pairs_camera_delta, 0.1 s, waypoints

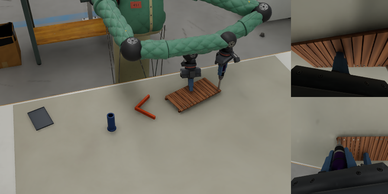R 425 -141 1932, -1 74 68, -68 49 -54, 29. L 262 -47 2002, 6 95 30, 99 -10 11, 0. Base. Camera 1357, 1 -74 -68

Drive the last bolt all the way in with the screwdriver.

R: position x=+0 y=+4 z=+3 rotation rx=+0.0 ry=-0.3 rz=-0.3 grip=-10 | L: position x=+0 y=+4 z=+4 rotation rx=+0.3 ry=+0.0 rz=-0.1 | base forward=+0 left=-1 turn_left=+0.0
